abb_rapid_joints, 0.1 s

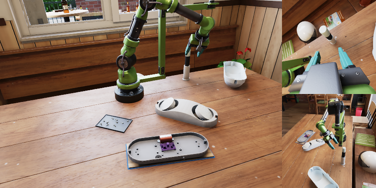R joints -52 19 23 100 2 87 -120, 10 392 208, -56 3 -83, 30 94 -17, 62. Camera 967 -203 556, -84 24 -49, 30 95 -5
MoveAbsJ [-52.0,18.5,23.3,99.6,1.9,86.8,-120.1], vmax, fine, tool0;
g_MoveTo 61.6;

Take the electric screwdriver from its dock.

MoveAbsJ [-52.4,18.6,25.1,99.1,2.0,86.3,-124.4], vmax, fine, tool0;
